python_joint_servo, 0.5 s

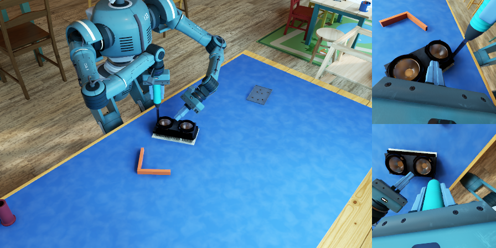R joints 80 30 -80 126 -94 99 -41, 317 -70 171, 0 0 -100, -69 -73 0, 34. L joints 53 33 -75 95 106 -54 115, 393 -24 68, -22 -77 -59, -96 28 -1, 0. Torso joints 364. Base. Camera 1230 -883 1056, -51 56 -65, 73 68 2
right.servo_j([1.396, 0.522, -1.398, 2.205, -1.646, 1.732, -0.722])
right.gripper.move(0.034)
left.servo_j([0.930, 0.581, -1.310, 1.658, 1.854, -0.948, 2.009])
left.gripper.move(0.000)
torso.move(0.364)
base.move(0.000, 0.000, 0.000)

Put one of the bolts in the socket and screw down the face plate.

right.servo_j([1.390, 0.521, -1.403, 2.201, -1.655, 1.728, -0.726])
right.gripper.move(0.000)
left.servo_j([0.929, 0.578, -1.317, 1.651, 1.846, -0.949, 2.012])
